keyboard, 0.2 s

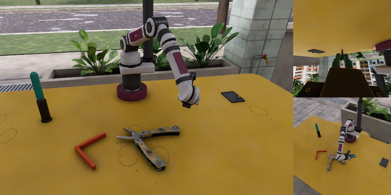R 187 451 800, 20 56 81, -94 -13 32, 13. Camera 548, 0 48 88, 100 0 0

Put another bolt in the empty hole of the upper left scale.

> a36 s20 i4 e8 l3 x13
